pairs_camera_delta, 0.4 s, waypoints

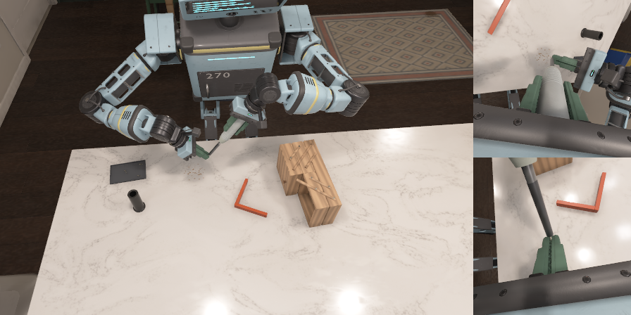R -117 -9 1251, 62 42 66, 9 80 -60, 2. L -16 -97 1148, -54 55 64, -84 -26 -47, 32. Base. Camera 1166, -1 -60 -80

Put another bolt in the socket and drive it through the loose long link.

R: position x=+4 y=-1 z=-1 rotation rx=+0.5 ry=+6.7 rz=-5.2 grip=-2 | L: position x=+0 y=+0 z=+0 rotation rx=+0.5 ry=+0.0 rz=+0.0 grip=-31 | base forward=+0 left=+0 turn_left=+0.0
